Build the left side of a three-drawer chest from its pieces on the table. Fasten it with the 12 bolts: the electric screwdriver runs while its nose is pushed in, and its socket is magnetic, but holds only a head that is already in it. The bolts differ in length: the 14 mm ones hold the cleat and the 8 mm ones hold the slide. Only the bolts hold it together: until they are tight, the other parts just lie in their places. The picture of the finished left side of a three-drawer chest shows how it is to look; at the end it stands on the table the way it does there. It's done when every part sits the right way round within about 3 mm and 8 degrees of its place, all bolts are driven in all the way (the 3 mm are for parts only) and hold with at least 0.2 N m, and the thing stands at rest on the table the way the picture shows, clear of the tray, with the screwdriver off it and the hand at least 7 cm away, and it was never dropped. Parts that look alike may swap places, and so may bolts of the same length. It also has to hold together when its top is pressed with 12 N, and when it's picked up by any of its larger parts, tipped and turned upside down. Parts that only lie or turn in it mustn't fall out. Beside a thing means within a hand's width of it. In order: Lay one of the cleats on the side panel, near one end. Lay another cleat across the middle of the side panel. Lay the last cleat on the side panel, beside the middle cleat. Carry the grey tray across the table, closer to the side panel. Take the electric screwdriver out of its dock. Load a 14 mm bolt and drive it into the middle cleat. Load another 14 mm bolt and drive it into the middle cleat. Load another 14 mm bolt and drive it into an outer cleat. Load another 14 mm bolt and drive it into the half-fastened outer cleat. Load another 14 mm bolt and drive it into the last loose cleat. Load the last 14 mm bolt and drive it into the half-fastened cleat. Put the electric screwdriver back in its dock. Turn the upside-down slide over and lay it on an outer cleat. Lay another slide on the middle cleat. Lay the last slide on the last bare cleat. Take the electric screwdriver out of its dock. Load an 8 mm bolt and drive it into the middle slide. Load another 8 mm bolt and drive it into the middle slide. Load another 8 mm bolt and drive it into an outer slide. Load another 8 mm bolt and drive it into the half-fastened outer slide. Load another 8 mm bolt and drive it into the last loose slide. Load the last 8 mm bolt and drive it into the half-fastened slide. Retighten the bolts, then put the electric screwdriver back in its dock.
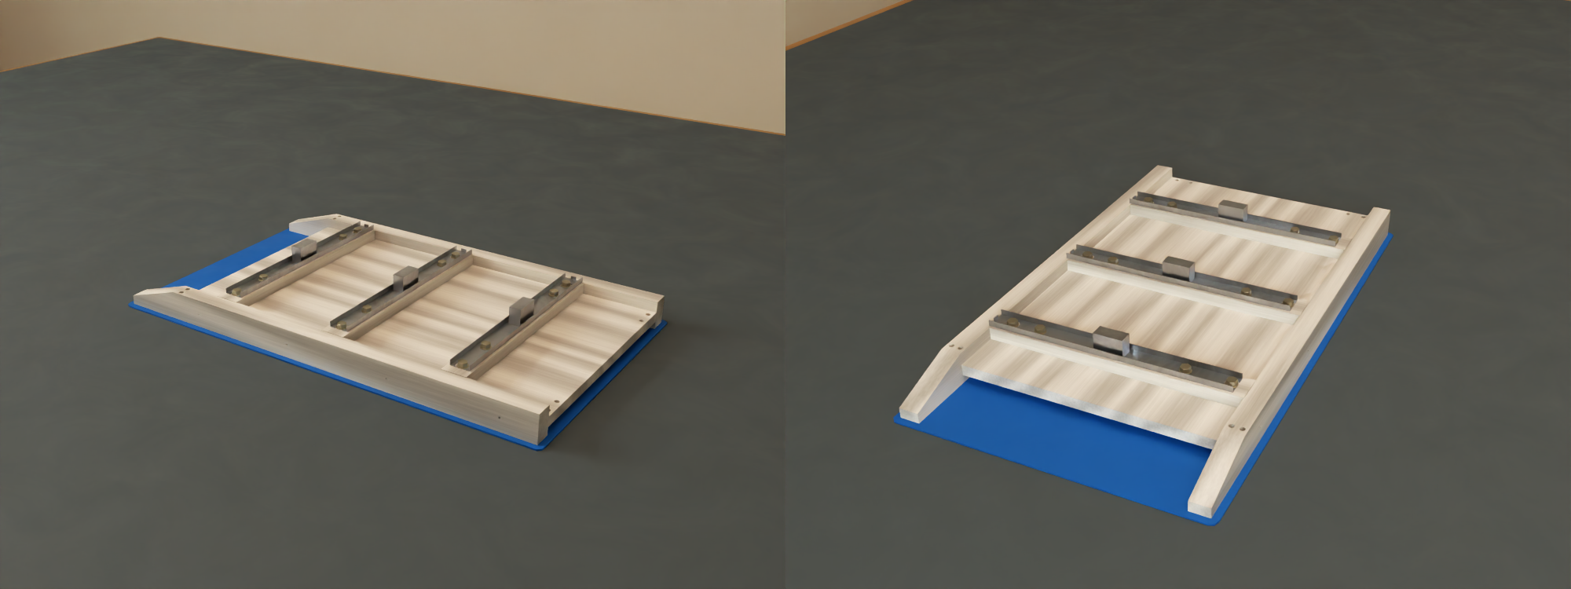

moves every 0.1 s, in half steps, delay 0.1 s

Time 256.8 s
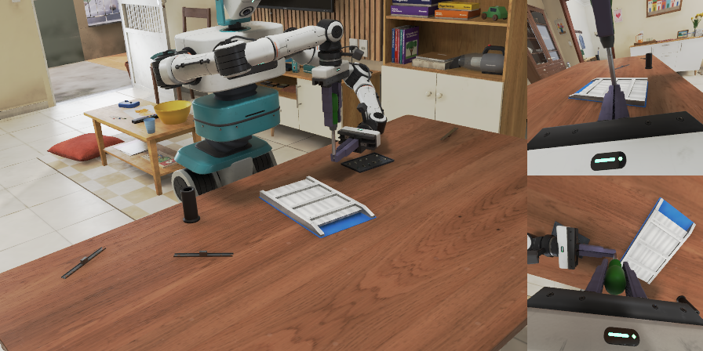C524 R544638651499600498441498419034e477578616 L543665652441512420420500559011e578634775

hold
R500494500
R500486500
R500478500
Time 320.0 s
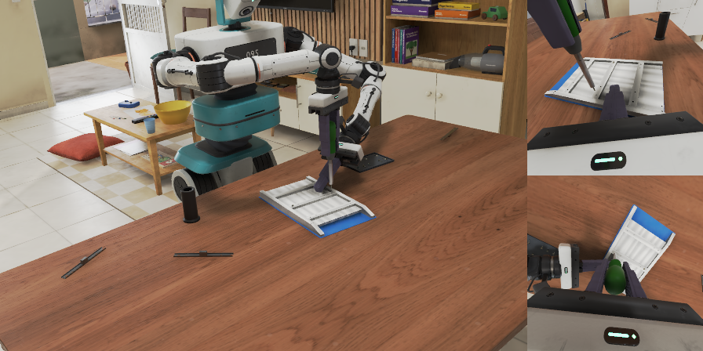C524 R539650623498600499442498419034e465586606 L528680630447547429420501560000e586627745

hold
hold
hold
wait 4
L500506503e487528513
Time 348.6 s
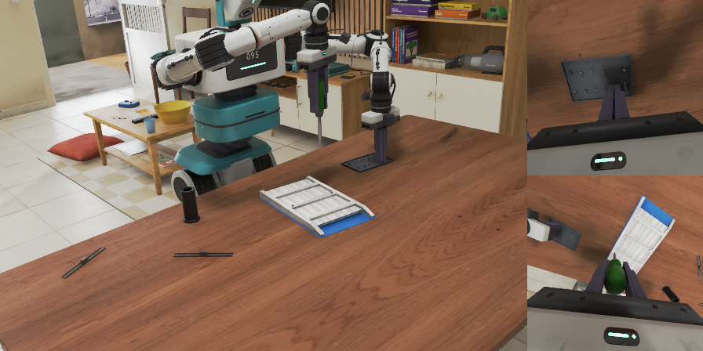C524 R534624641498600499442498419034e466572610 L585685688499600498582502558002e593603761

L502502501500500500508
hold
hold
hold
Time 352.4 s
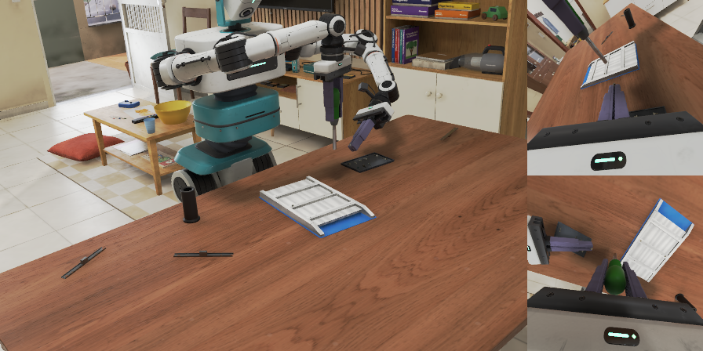C524 R545634651498600499442498419034e477576618 L558664667446542427437537568002e586605783

L482486485498490540500e495534496
L482488485498492537500
L471496476498492540500
L462502464498494540500e477586487
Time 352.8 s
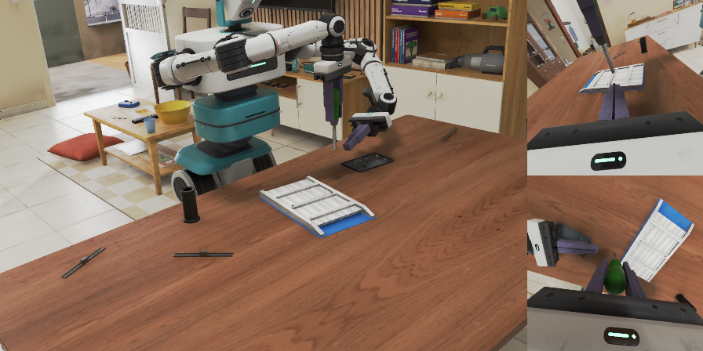C524 R545634651498600499442498419034e477576618 L554661663442523422423515562002e585613782

L460512457499496530500e477584478
L462516455500496516500e480568473
L470514465501498506500
L481510479e490526484
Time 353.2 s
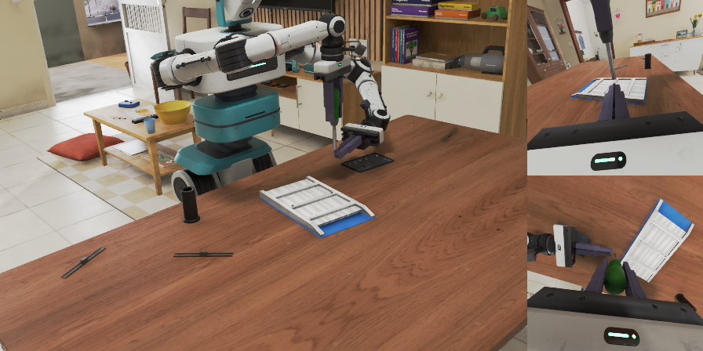C524 R545634651498600499442498419034e477576618 L545664654441511420420500560002e580630777

L493506489
hold
hold
hold
hold
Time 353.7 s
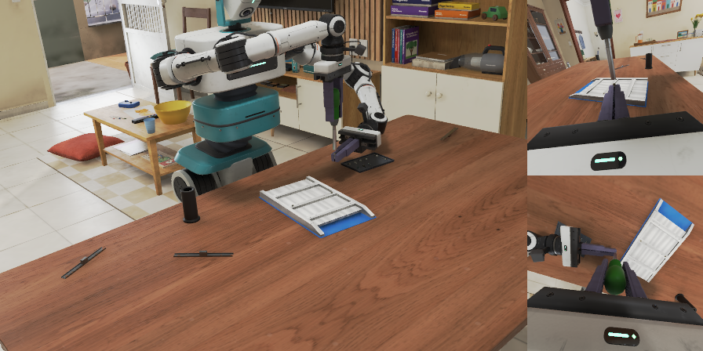C524 R545634651498600499442498419034e477576618 L544665652441512420420500560002e579633775

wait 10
R500500500
R498506499
R498512499
R498512499
R500510500
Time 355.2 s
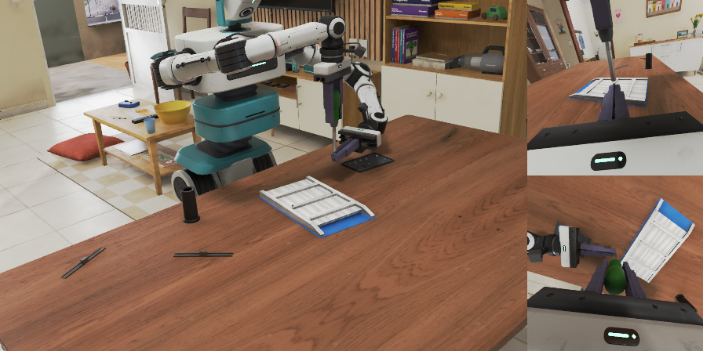C524 R545635650498600499442498419034e477577618 L544665652441512420420500560002e579633775

R499508502
R500504500
R501502498
L498496499
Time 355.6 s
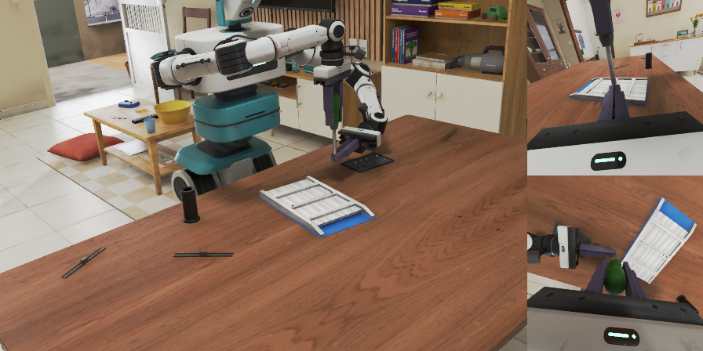C524 R545637650498600499442498419034e477578617 L544665652441512420420500560002e579633775

R503500500
R502500501
R500502503
R497502503
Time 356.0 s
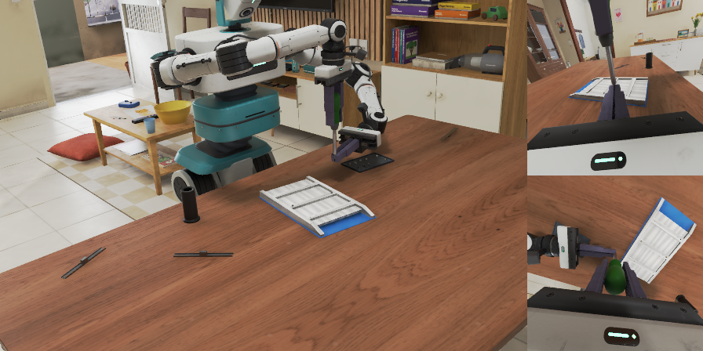C524 R545637650497600499442498419034e478578618 L544665652441512420420500559002e579633775

R496502502
hold
R497504497
hold
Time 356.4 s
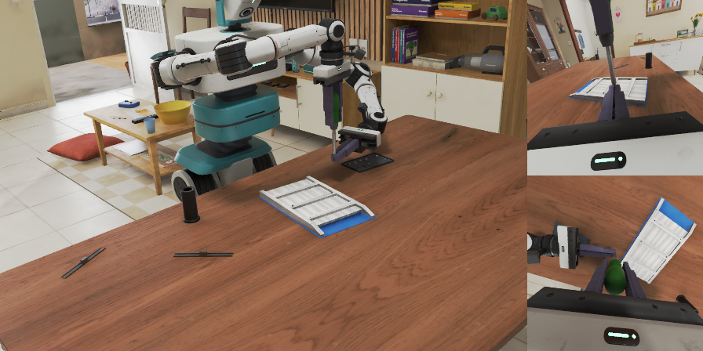C524 R545637651498600499441498419034e477578617 L543665652441512420420500560002e579633775

R498502496
R500502497
R503504497
R503504500
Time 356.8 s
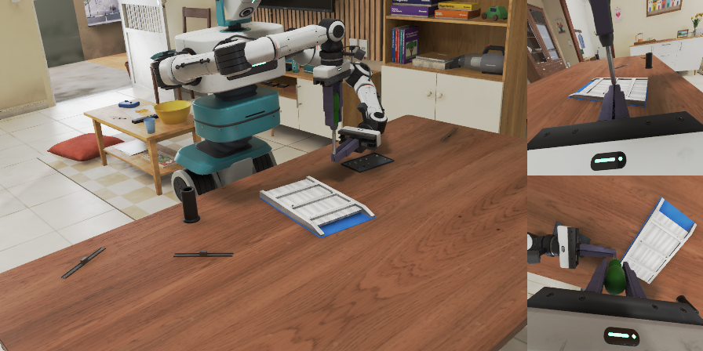C524 R545637650498600500442499419034e477578617 L543665652441512420420500560002e579633775

R499506502
R499508502
R499512502
R499514502
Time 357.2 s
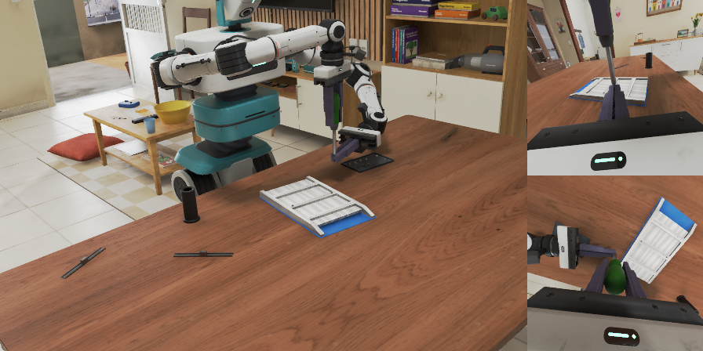C524 R545638650498600499442498419034e477578617 L544665652441512420420500560002e579633775

hold
L500494500
hold
R500502500
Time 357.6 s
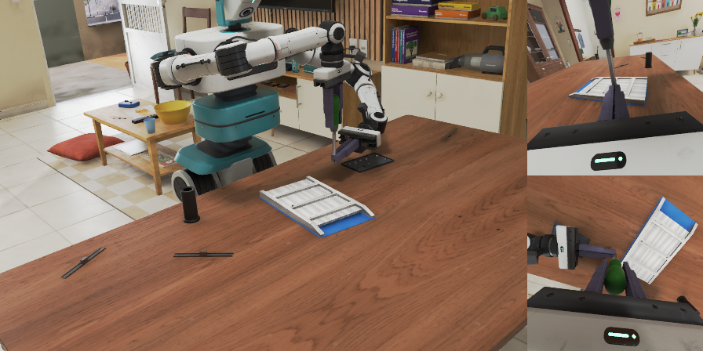C524 R545639650498600499442498419034e477578617 L543665652441513420420500560002e579633775

R500498500
R500496500
hold
hold
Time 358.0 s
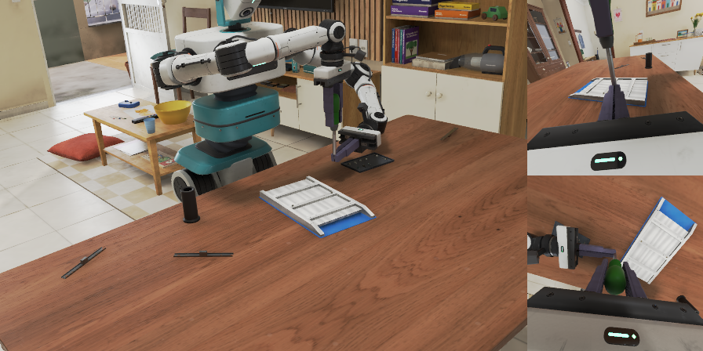C524 R545638650498600499442498419034e477578617 L544665652441512420420500560002e579633775

hold
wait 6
L500498500499500502514
L500498500499500502509
hold
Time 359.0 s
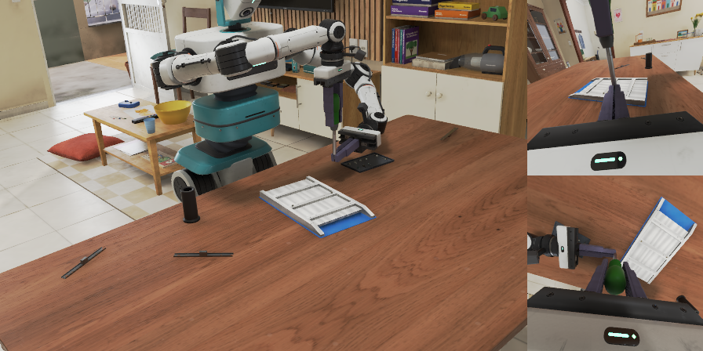C524 R545638650498600499442498419034e477578617 L544665652441512420420500560002e579633775

hold
hold
hold
R500494500
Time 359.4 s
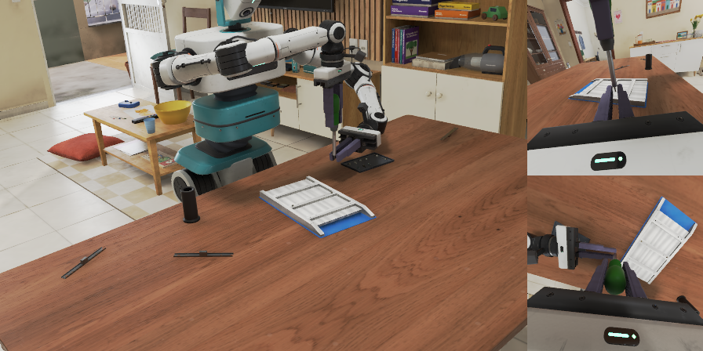C524 R545638650498600499442498419034e477578617 L543664652441511420420500560011e579633775

R500486500 L500502500
R499480502
R499474502
R500476500
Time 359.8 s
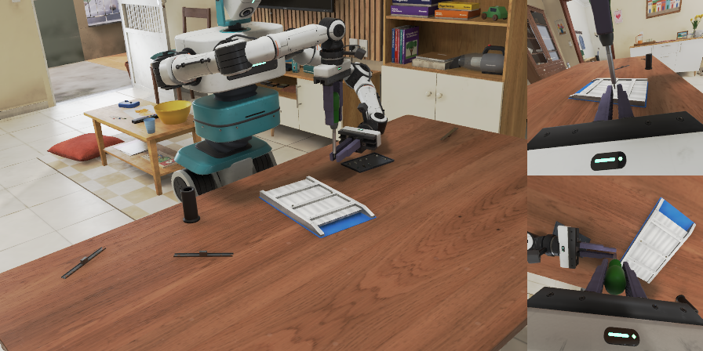C524 R545636650498600499442498419034e477577617 L543665652441511420420500560011e579634775

R500484500
hold
hold
hold
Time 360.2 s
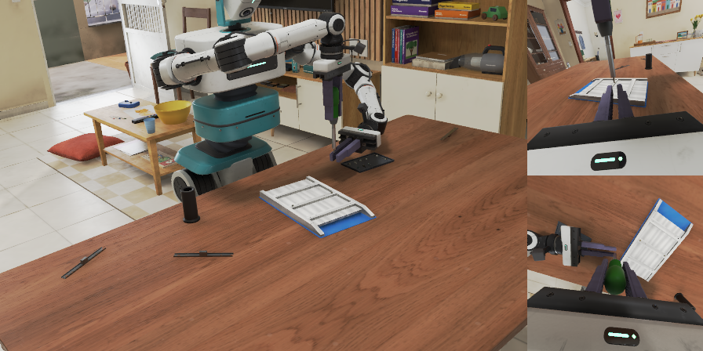C524 R545633650498600499442498419034e477576618 L543665652441511420420500560011e579634775

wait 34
R498500496 L505498504
R495500488 L511496512501500498500
R490502471 L508498496504500495503e499504502
R483506452 L496502461508500494500
R475512433 L486504429511500493500e507522441
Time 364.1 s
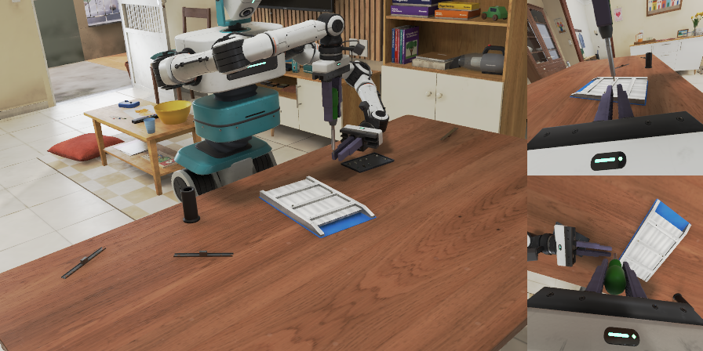C524 R544633647498600499442498419034e475576616 L545664652441513420420500560011e579633776

R469516418 L481504409513500490500
R467516411 L478506404513498487494
R467516408 L477504403513498487500
R469514409 L475504404515500489493
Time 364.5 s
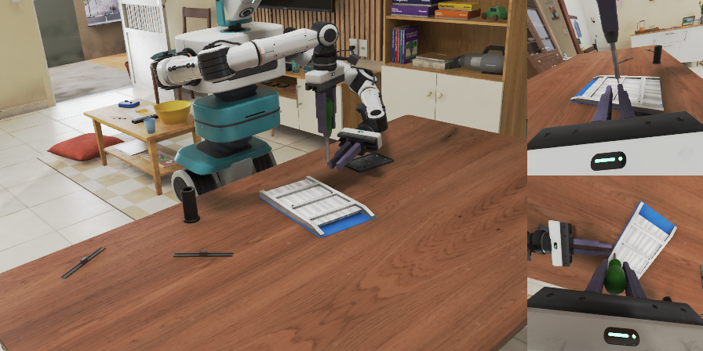C524 R537637630498600500442499419034e465579607 L541665634442524422420501560014e582636759

R467514411 L475502404516500487500
R466514409 L475504404516498487495
R466514409 L477506406515498489500
R466514409 L478510414513498490500e487460396
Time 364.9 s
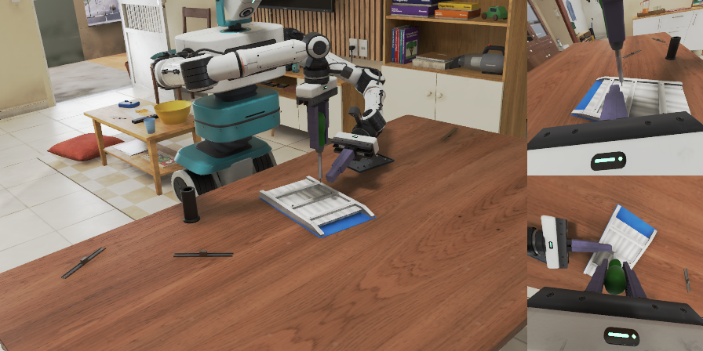C524 R530640610498600500442499419034e455583601 L535666612445538426420501560000e584630735

R467514411 L479512425510498490500
R472518425 L483522445508498491500
R481526445 L484536466
R491530467e488508495 L490540481
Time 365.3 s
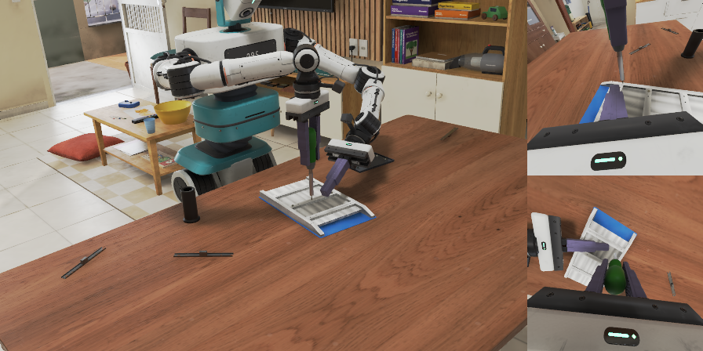C524 R523644591498600500442499419034e447586598 L530669596448547429420502560000e580624715

R497526487 L492532491500500500500
R500516497 L495518496
L497508497
hold
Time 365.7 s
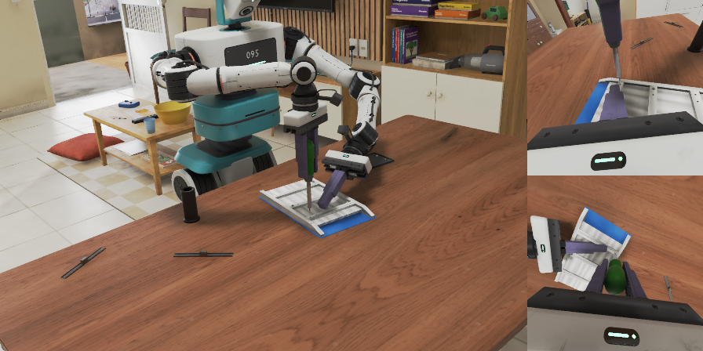C524 R522650587498600499442498419034e446587597 L528676593448548429420502560000e575628712

hold
hold
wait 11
L500502500
L502508501
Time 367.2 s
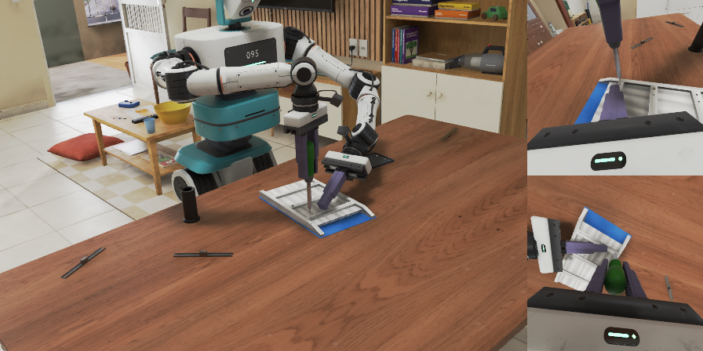C524 R522650587498600499442498419034e446588597 L528676593448548429420502560000e575628712

L500510503
L500508500
L500508500
L499508502
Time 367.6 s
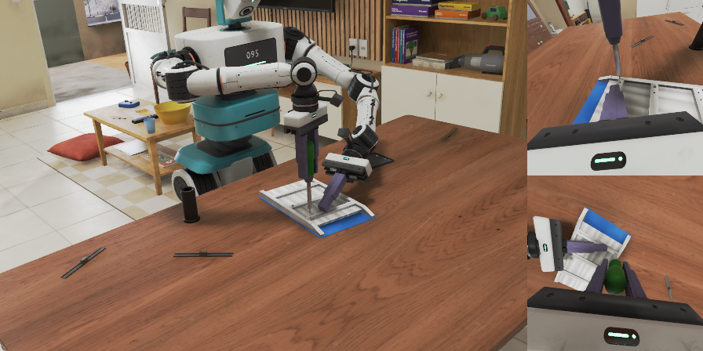C524 R522650587498600499442498419034e446588597 L528678593448548429420502560000e575629712

L499506502
L500508500
hold
hold
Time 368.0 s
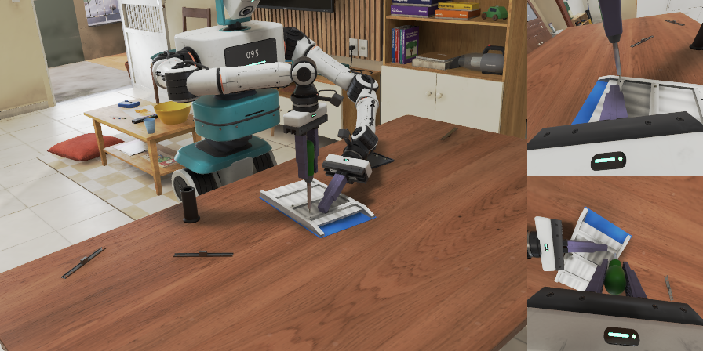C524 R522650587498600499442498419034e446587597 L528678593448547429420502560000e574630712

hold
hold
hold
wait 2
Le480538509
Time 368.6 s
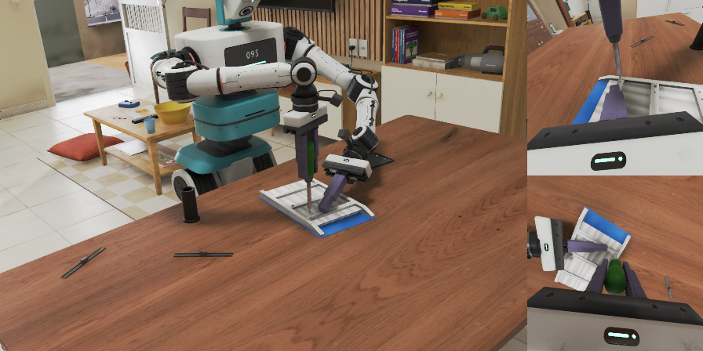C524 R522650587498600499442498419034e446588597 L528678593448547429420502560000e574630712

hold
hold
hold
R500500500
R500504500
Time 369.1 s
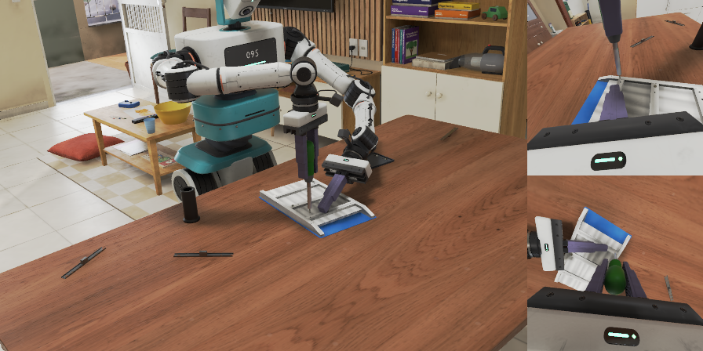C524 R522650587498600499442498419034e446587597 L528678593448547429420502560000e571635713

R500508500
R500510500
R500510500 L500510503
R500508500
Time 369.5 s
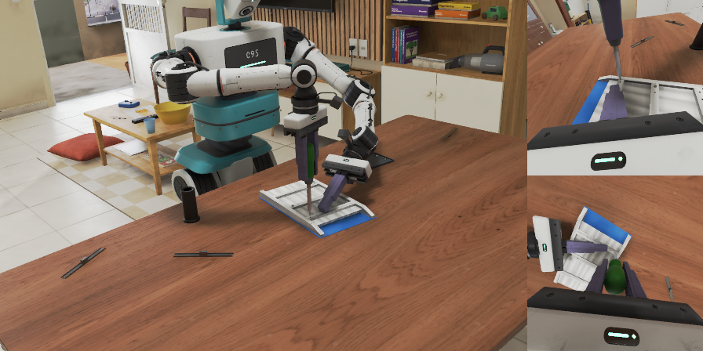C524 R522652587498600499442498419034e446588597 L528678593448547429420502560000e571635713

R500504500 L500508503
R500504500
R502506501
hold
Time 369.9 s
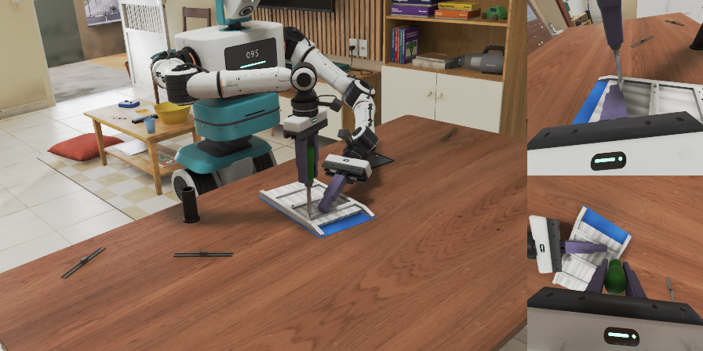C524 R522653587498600499442498419034e446589597 L528678593448547429420502560000e571635714

hold
L502510501
hold
L500508503503500500500
hold
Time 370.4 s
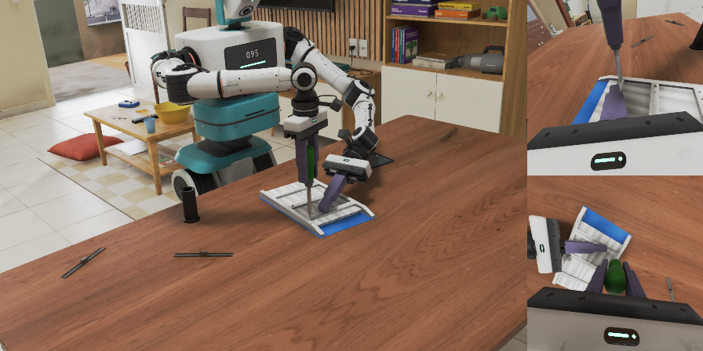C524 R522653587498600499441498419034e446589597 L528678593448547428420502560000e571635713

hold
R500504500 L500508500
R500502500
R500500500
hold
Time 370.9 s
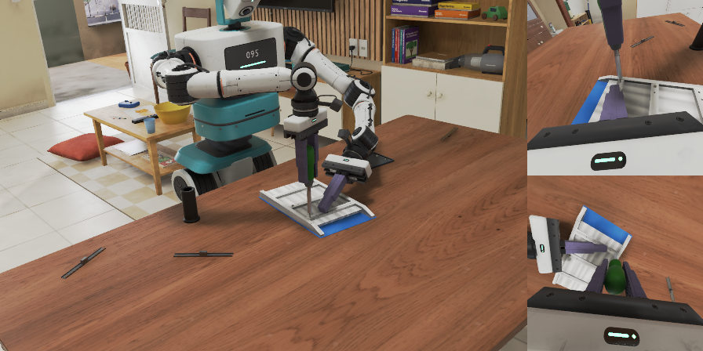C524 R522653587498600499442498419034e446589597 L528678593448547429420501559000e571635713

R503500500 L500510503
hold
R503498503
R500498503
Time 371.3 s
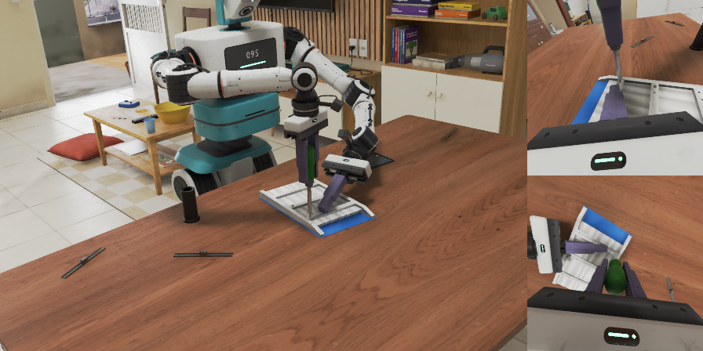C524 R522653587498600499442498419034e446589597 L528678593448547429420501559000e571635713

R497498503
hold
R497498497
R498498496
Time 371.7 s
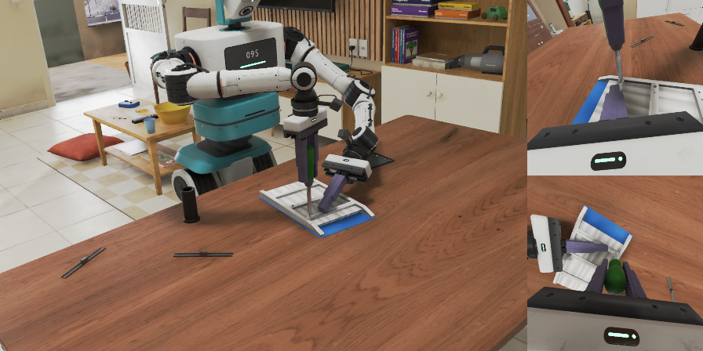C524 R522653588498600499442498419034e446589597 L528678593448547429420501559000e571635713

R499498494
R502498494
R504500495
R506500499
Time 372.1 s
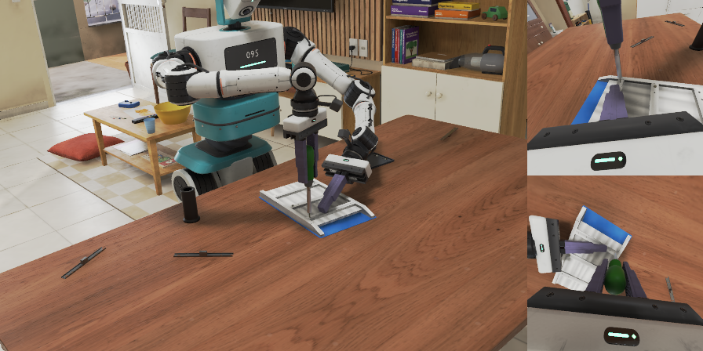C524 R521653587498600499442498419034e446589597 L528678593448547429420501559000e571635713

R505500504
hold
R497500503
R496502502
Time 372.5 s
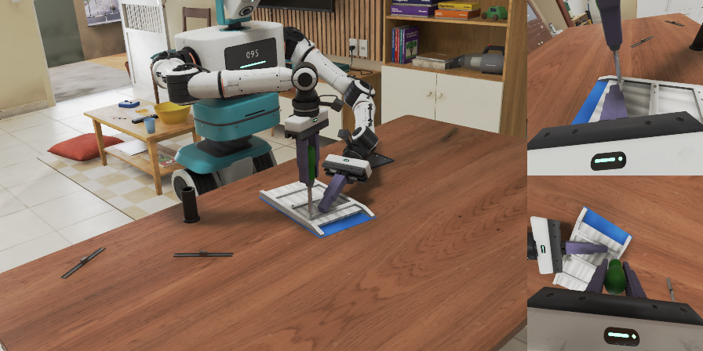C524 R522653587498600499442498419034e447589597 L528678593448547429420501559000e571635713

R497504500
R498504499
hold
hold
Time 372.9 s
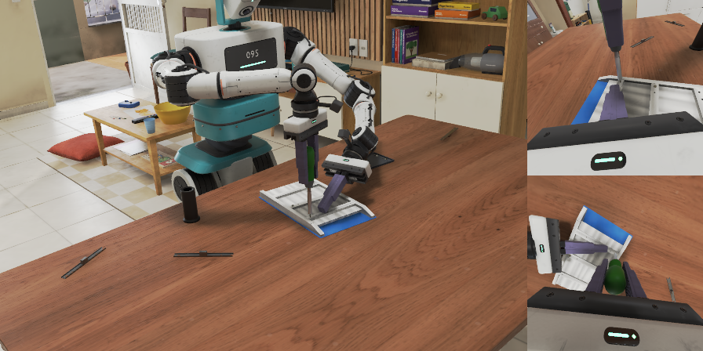C524 R522654587498600499442498419034e446589597 L528678593448547429420501559000e571635714

hold
hold
hold
hold
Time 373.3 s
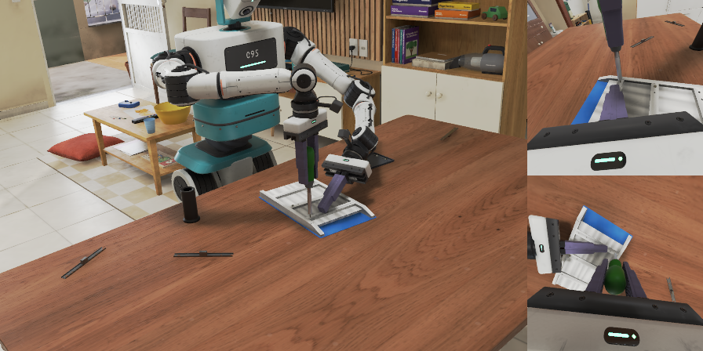C524 R522654587498600499442498419034e446589597 L528678593448547429420501559000e571635714

hold
R500502500
R500504500
R500508500
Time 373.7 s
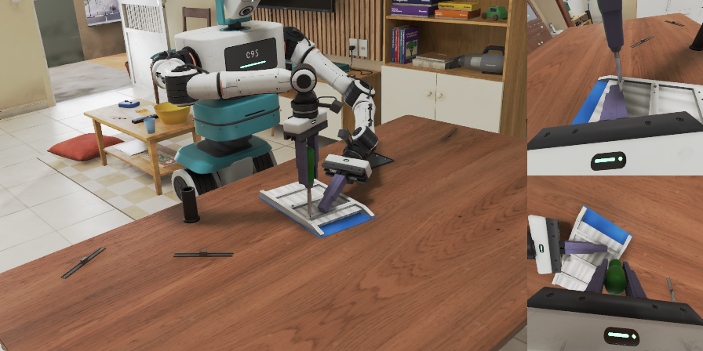C524 R522654587498600499442498419034e446590597 L528678593448547429420501559000e571635714

R500508500
hold
hold
L500508503
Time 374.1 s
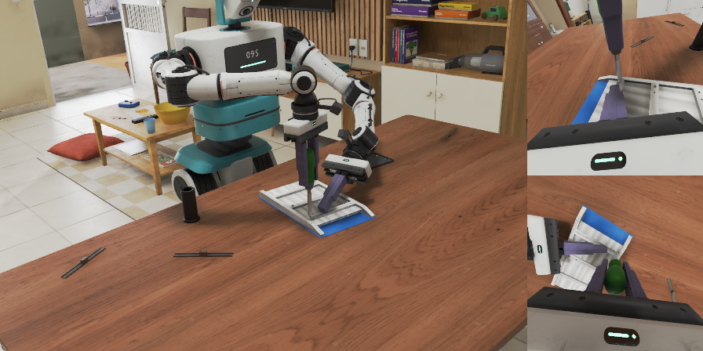C524 R522655587498600499442498419034e446590597 L528678593448547429420501559000e571635713

L500504503
L502502501
L500498500
L500496500
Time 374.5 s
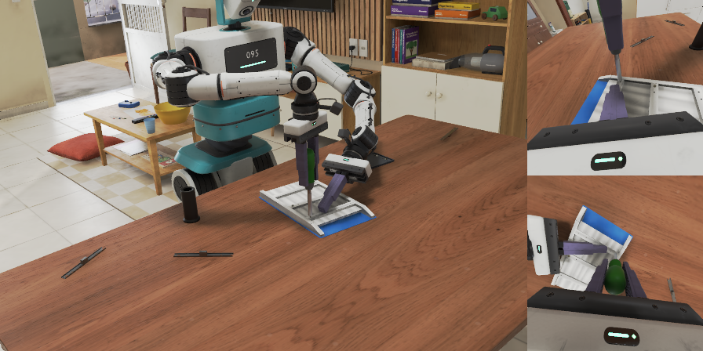C524 R522655587498600499442498419034e446590597 L528678593448547429420501560000e572635714

hold
hold
hold
hold
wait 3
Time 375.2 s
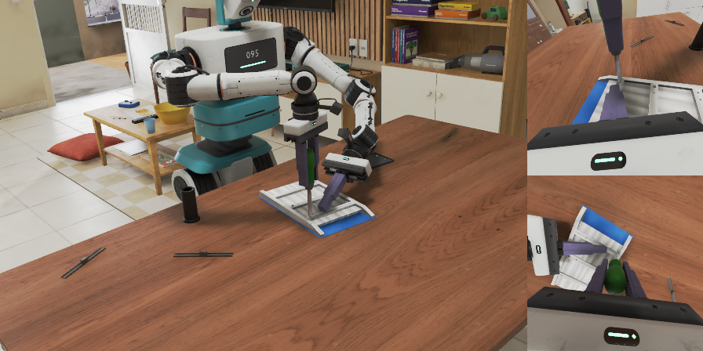C524 R522655587498600499442498419034e446590597 L528678593448548429420501560000e572634713

R499504502
hold
R500508500
R500510500
R500510500
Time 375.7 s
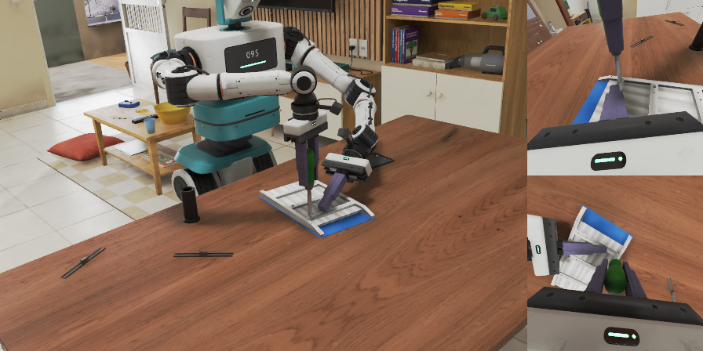C524 R522656587498600499442498419034e446590597 L528677593448548429420501560000e572634713

hold
hold
R498508499
hold
